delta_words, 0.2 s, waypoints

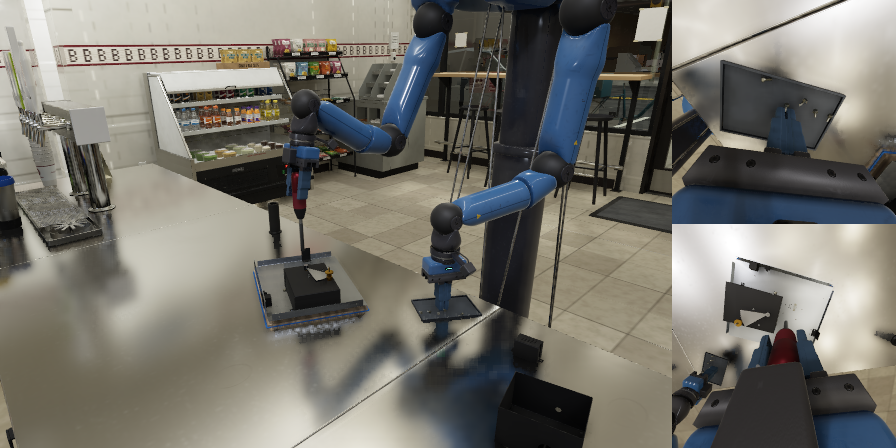R -110 332 1132, -14 98 -13, -65 1 76, 36. L 247 582 984, 0 100 0, -98 0 -21, 2. Base. Camera 597, -1 35 94, 100 3 0

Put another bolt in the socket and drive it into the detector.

R up 1 close 36 L right 1 down 2 away 1 tipaway 0 close 1
